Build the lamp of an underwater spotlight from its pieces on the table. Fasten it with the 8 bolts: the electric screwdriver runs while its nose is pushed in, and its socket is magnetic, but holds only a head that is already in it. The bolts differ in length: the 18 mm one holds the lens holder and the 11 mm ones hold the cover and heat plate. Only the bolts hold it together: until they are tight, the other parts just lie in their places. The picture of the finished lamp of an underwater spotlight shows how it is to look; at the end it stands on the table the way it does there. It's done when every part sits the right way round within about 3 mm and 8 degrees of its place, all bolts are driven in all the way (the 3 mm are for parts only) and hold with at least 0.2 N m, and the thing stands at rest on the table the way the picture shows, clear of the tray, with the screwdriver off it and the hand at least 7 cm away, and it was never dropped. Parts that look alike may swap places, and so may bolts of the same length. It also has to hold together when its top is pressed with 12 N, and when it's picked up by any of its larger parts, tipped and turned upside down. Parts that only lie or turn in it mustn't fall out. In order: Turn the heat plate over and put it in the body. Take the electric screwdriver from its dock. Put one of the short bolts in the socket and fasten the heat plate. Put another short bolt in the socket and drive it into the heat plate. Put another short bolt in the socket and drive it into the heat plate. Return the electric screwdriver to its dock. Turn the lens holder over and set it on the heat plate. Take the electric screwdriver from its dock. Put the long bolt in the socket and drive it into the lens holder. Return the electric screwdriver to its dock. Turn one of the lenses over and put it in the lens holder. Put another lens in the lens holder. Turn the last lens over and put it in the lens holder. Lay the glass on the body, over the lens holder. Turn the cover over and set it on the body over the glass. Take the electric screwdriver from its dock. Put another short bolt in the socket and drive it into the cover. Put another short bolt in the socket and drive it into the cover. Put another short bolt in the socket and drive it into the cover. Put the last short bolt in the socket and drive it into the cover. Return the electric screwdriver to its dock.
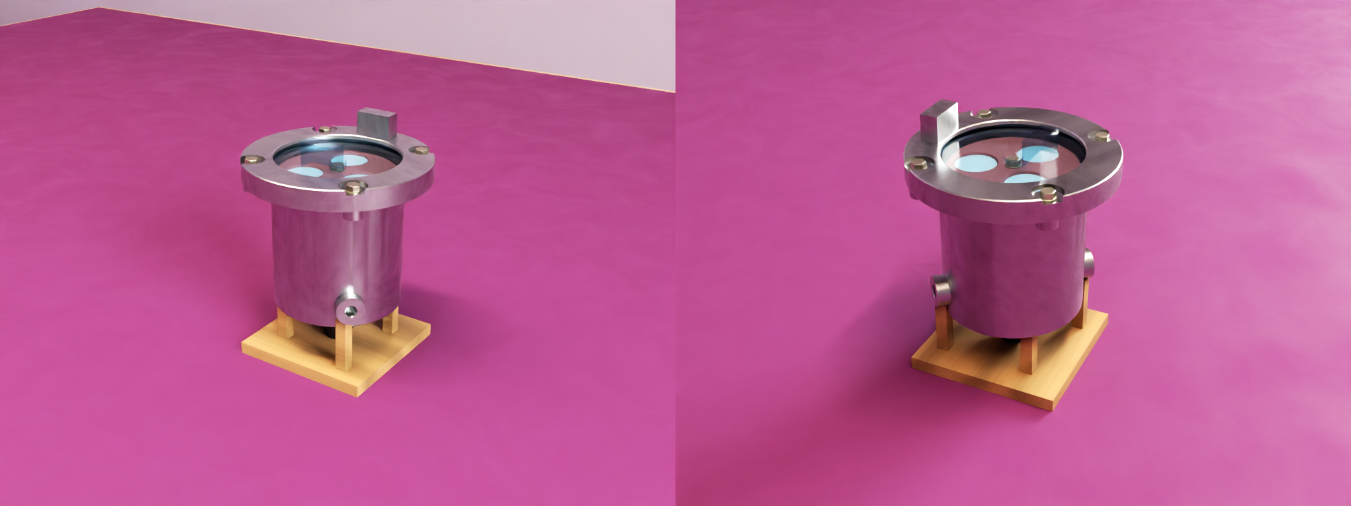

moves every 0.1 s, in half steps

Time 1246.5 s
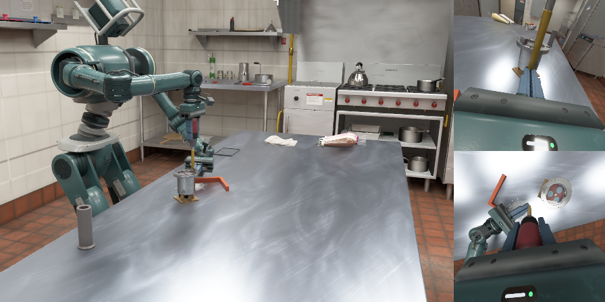C513 R468587656501600498456499410036e413535604 L467621655481513403402500519002e443592771

hold
hold
R500502500501500498500
hold
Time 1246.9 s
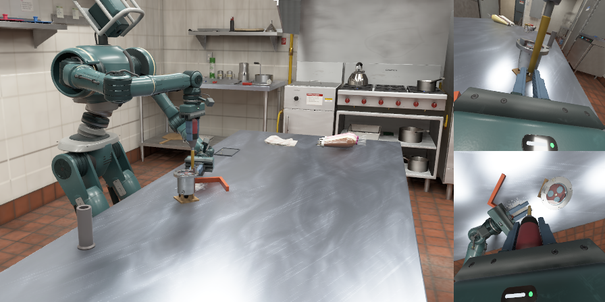C513 R468588656501600498456499410036e413536603 L467620654481512403402500519014e443592771

R500492500
R500478500
R499464497 L500502500502500501506
R492458488 L500502496
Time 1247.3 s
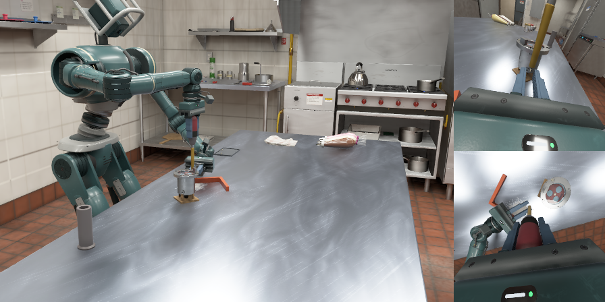C513 R467584655502600499456499410036e413534603 L467620654481512403402499519019e443592771

R482458475 L497500490504500500514
R466462456 L496498483507500499500
R455466441 L496496479510500497519
R452470438 L494496476510500497500
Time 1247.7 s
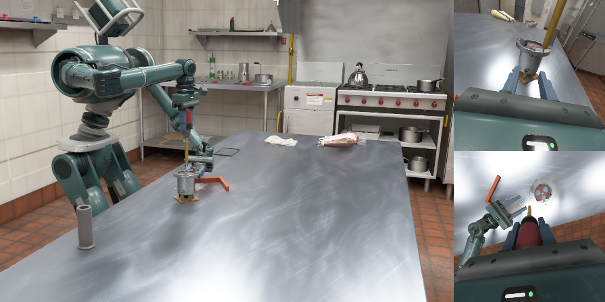C513 R461576647502600499456500410036e405531597 L467620651481517403402499519042e446590770

R456476444 L493496474510500497520
R467486459 L493498474509500499500
R477498471 L495498474512500498519
R489512485 L496498477512500498500
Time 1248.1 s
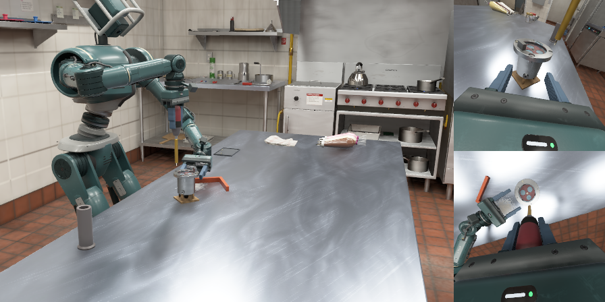C513 R454573638502600499456500410036e395530591 L465620646481524405402499519071e450587766

R497518492 L495496474510500497513
R501512498 L493502469507500499500
L493508463507500499500
L490514455
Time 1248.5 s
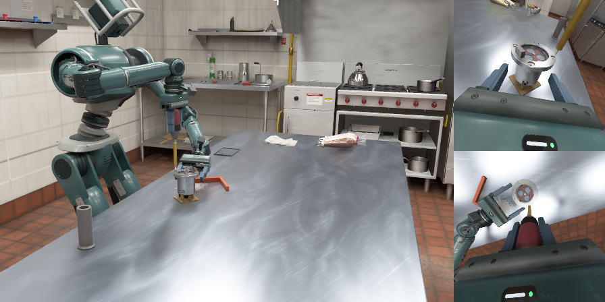C513 R453576637502600498456499410036e394531590 L464620639481530406402499519084e453583760

L488516450
L488514454
L493510469
L497506486
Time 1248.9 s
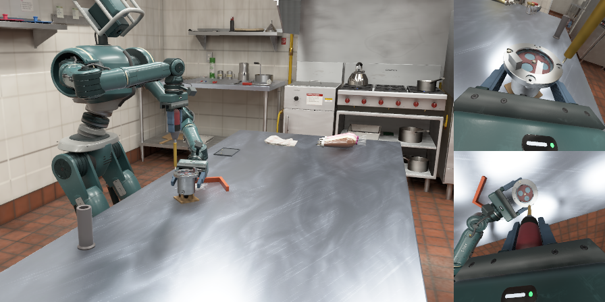C513 R453576637502600499456499410036e394531590 L462623631481531407402499519084e450584750

hold
L500502500
L500500500500500500460
L500500500500500500460
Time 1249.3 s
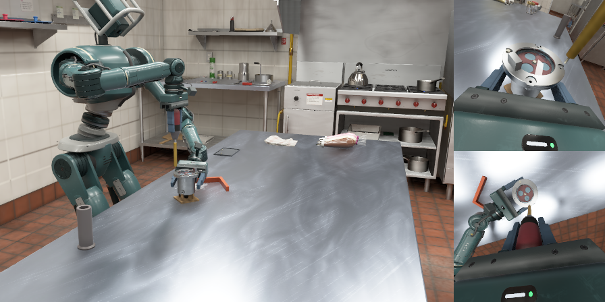C513 R453576637502600499456499410036e394531590 L462623630481531407402499519084e449584749

L500498500500500500460
L500500500500500500460
L500500500500500500460
L499500502500500500490
